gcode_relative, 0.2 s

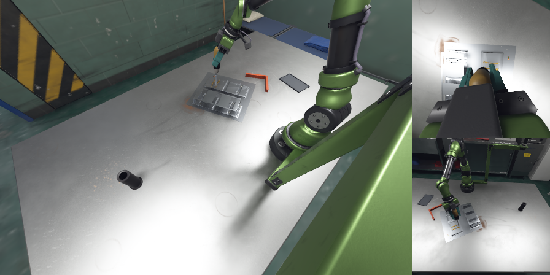R 498 -20 161, 32 26 -91, 63 -78 0, 37. Camera 31 455 531, 39 -35 -85, -66 -75 0

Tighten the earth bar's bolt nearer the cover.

G91 G1 X-0.5 Y-0.7 Z0.1 A0.0 B0.0 C0.0 S27.5
